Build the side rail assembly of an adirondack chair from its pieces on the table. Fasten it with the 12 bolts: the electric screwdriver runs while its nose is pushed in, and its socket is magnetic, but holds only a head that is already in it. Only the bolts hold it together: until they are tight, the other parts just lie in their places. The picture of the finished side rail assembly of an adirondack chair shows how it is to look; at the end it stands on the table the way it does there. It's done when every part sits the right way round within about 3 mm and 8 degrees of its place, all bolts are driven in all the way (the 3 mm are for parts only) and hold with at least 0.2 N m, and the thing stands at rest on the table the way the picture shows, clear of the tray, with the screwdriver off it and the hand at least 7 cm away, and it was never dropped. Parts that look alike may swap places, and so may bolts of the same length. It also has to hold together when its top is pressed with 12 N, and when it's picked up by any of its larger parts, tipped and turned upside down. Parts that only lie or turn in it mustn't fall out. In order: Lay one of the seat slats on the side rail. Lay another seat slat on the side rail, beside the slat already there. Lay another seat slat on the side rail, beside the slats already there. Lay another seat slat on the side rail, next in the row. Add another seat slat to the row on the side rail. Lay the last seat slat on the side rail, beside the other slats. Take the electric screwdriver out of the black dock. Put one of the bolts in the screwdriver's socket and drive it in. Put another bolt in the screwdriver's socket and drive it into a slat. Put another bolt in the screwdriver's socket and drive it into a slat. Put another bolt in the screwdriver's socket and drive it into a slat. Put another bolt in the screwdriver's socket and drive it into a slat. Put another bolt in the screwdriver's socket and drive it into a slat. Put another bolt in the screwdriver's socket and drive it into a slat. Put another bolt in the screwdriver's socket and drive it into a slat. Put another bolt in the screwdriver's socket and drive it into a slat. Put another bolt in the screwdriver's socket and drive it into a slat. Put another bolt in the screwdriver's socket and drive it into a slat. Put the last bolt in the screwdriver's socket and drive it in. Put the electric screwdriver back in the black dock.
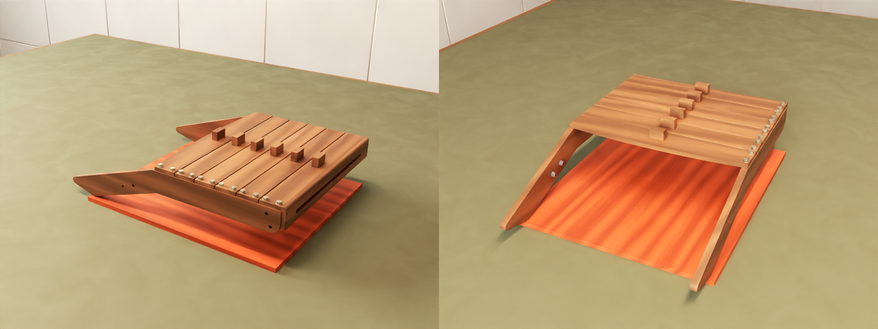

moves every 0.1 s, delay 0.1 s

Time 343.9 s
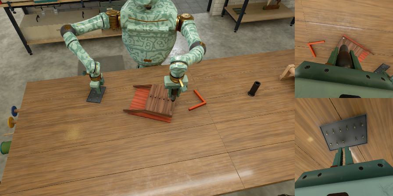C550 R418758476502600501513499599008e376677528 L532708426500600501400500492034e568676483

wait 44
R500500501
R500507501
R500515501
R500516500
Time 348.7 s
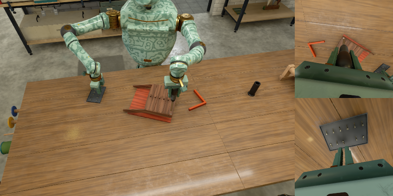C550 R418760476502600501513499599008e376678528 L532708426500600501400500492034e568676483

R500513501500501500500e502503497
R499509502
R499507502
R500504501
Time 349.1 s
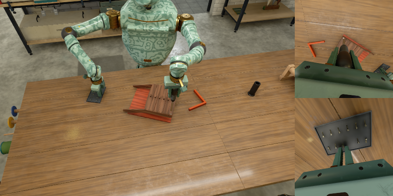C550 R418766476502600501514498599008e377680526 L532708426500600501400500492034e568676483

hold
hold
hold
R500500501
hold
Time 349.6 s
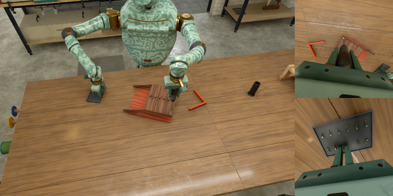C550 R418767476502600501514499599008e377681526 L532708426500600501400500492034e568676483

R500500501
R500500501
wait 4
R500500501500500500497
hold
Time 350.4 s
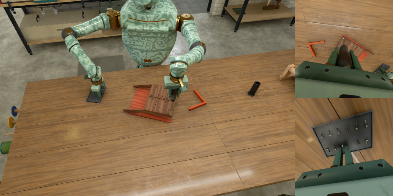C550 R418768476502600501514499599008e377681526 L532708426500600501400500492034e568676483

hold
hold
hold
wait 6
R500499500
